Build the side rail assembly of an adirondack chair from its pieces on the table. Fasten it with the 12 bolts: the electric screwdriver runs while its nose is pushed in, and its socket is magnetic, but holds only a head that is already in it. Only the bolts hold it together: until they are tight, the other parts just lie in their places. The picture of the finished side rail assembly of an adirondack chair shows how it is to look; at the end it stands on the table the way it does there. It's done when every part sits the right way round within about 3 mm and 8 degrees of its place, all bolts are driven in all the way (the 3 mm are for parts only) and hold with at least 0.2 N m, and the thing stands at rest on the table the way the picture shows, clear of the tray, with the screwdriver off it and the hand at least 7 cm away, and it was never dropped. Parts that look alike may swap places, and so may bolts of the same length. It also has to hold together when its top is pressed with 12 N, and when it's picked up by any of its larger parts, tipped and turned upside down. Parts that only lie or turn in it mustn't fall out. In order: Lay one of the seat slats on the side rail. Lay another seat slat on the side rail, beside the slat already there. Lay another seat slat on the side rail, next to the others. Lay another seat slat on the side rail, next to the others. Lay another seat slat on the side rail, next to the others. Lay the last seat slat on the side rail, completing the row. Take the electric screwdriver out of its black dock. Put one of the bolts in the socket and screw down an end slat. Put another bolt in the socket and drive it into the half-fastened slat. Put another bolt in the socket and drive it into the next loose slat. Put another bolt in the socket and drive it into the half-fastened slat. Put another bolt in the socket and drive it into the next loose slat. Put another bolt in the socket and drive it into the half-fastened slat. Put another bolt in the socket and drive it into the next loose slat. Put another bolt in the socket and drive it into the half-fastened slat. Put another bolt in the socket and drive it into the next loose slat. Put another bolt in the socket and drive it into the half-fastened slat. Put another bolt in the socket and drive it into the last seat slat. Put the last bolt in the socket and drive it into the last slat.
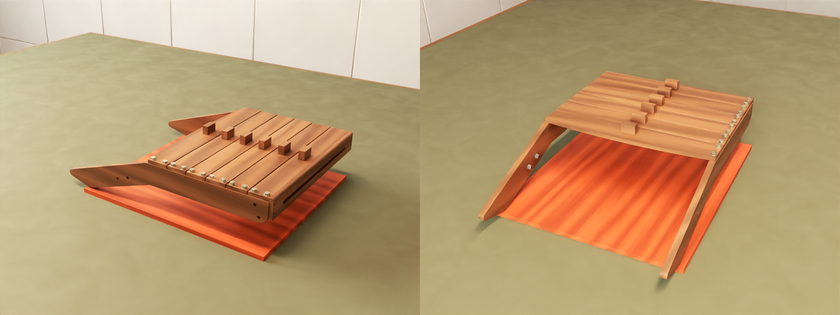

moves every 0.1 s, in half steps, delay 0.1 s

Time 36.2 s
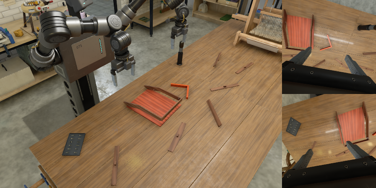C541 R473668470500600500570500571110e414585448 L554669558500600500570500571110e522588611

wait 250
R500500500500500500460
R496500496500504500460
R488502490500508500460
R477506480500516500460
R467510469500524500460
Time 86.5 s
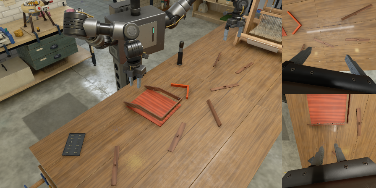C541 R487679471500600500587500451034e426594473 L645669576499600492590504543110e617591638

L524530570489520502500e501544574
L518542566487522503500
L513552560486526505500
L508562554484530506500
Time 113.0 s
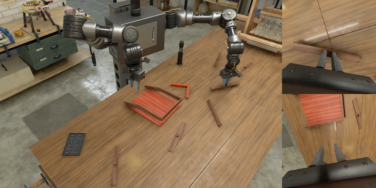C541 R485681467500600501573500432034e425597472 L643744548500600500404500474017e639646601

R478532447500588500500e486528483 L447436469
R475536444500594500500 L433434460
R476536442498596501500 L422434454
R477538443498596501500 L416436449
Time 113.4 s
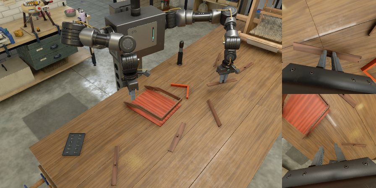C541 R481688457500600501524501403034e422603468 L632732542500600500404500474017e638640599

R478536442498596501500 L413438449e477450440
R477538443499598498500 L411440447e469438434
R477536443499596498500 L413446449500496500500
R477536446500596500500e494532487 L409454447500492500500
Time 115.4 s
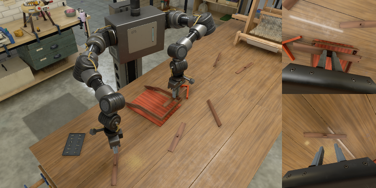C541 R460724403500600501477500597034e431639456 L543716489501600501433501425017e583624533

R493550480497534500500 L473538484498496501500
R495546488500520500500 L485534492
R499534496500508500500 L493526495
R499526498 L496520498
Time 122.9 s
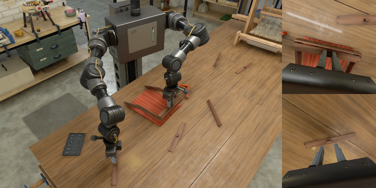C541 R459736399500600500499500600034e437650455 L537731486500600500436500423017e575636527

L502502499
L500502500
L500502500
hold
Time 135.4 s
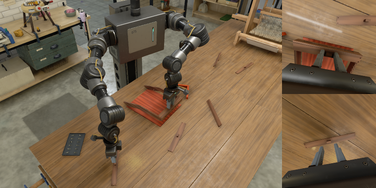C541 R459736399500600500499500600034e437650455 L538732485500600500436500423031e575636527

L500496500
L501490502
L501480502
L507470505500496500504
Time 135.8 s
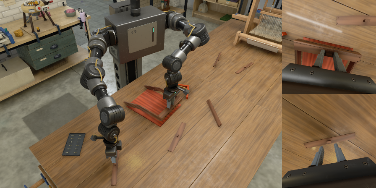C541 R459736399500600500499500600034e437650455 L538731485500600500436500423030e575636527

L516464512500492500500
L528462523500486500500
L545464533500478500500e551470528
Re498494501 L561472545500470500500
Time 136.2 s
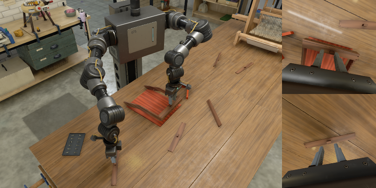C541 R459736399500600500499500600034e437650455 L541724488500600500441500419034e579632529

L577482555501462502500
L586494563501456502500
L592502569501452502500
L591506571502452499500
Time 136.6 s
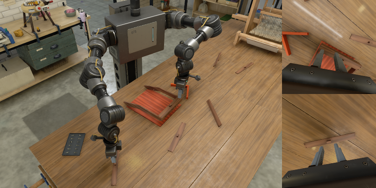C541 R459736399500600500499500600034e437649455 L556721498500600500464499407034e594629537

L591504571502452499500e585500567
L591502571502452499500
L594500572500452500500
L593504570500452500500e568490584
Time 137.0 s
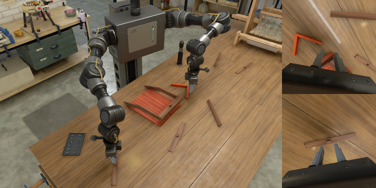C541 R459736400500600500499500600034e437649455 L574722512500600500495500400034e611629550

L596502570500452500500e561482588
L594502572503452500500
L594500572501452502500
L594502572500452500500
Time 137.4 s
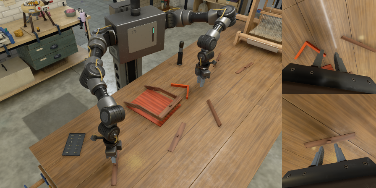C541 R459736399500600500499500600034e437649455 L590722524500600500523500403034e624628567

L596502573500452500500e547504602
L593502570502452499500
L593502570502452499500
L592502569502452499500
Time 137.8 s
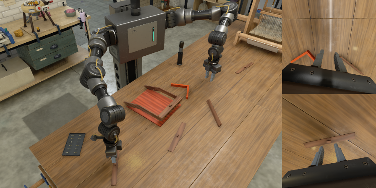C541 R459736400500600500499500600034e437649455 L610723539500600500556500417034e634629587

L593502570500452500500
L594502572500452500500
L594504572500452500500e511514591
L593502570502452499500
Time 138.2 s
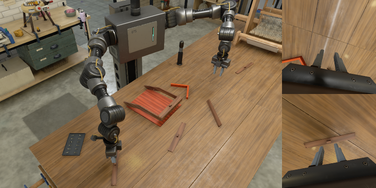C541 R459736400500600500499500600034e437649455 L628723553500600500579500439034e639633606

L593502570502452499500
L593502570502452499500
L593502570499452498500
L596502570499452498500
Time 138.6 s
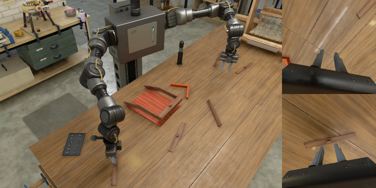C541 R459736399500600500499500600034e437649455 L645724566499600500595501467034e639636621

L596502570502452499500e497510545
L594502569502452499500
L594502569502452499500
L593504570502452499500
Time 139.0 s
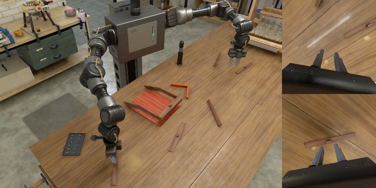C541 R459736400500600500499500600034e437648455 L664724579499600500600501499034e639639631

L593502570502452499500
L595502569500452497500
L593502567500454497500
L592504566502454499500
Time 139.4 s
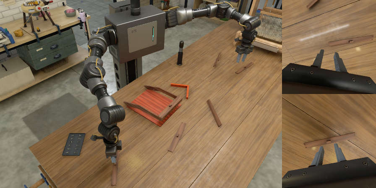C541 R459736400500600500499500600034e437649455 L681725593499600500595501531034e639641633

L582510561502458499500
L570520550502464499500
L557532541500472497500
L544540526500480497500e504536438
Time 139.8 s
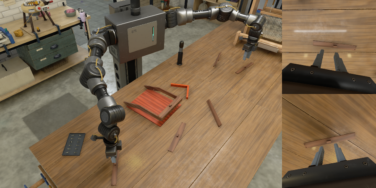C541 R459736400500600500499500600034e437649455 L695727604499600500585501553034e640643625

L527544516502488499500e502538456
L514542507500494500500
L504534505
L502520499
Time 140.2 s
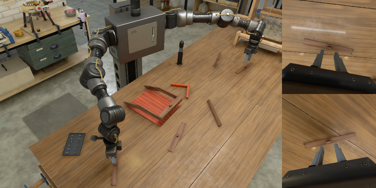C541 R459736399500600500499500600034e437649455 L701735608499600500579501561034e641651615

hold
L500504500
hold
hold
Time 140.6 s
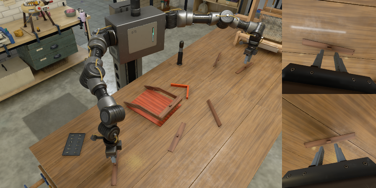C541 R459736400500600500499500600034e437649455 L701737608500600500579500561034e641652615

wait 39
R500504500
R500510500
R499522498500502500500
R499532498
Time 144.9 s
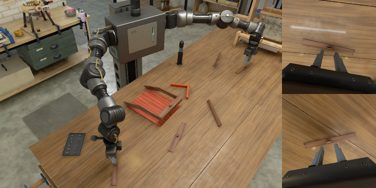C541 R459737400500600500499500600034e437650455 L701737608500600500579500561034e641652615

R499540498
R497544500
R497540500
R500534500
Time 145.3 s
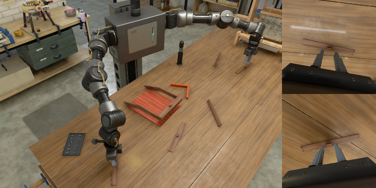C541 R459744399500600500500500600034e439655455 L701737608500600500579500561034e641652615

R500524500
R500516500
R499508498
hold
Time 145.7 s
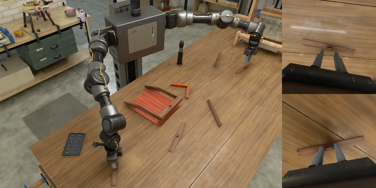C541 R458749399500600500500500600034e441659455 L701737608500600500579500561034e641652615

hold
R500500500500500500466
hold
hold
hold
